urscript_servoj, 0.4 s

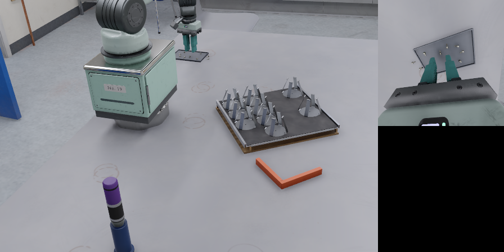R joints -76 65 22 85 -35 37 37, -7 517 41, 0 0 -100, -98 19 0, 24. Camera 714 -1230 812, -34 78 -52, 93 36 -7
servoj([-1.3317, 1.1310, 0.3922, 1.4883, -0.6175, 0.6452, 0.6422])
rq_move(190)

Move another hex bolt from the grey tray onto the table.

servoj([-1.3328, 1.1378, 0.3907, 1.4846, -0.6191, 0.6421, 0.6416])
rq_move(217)
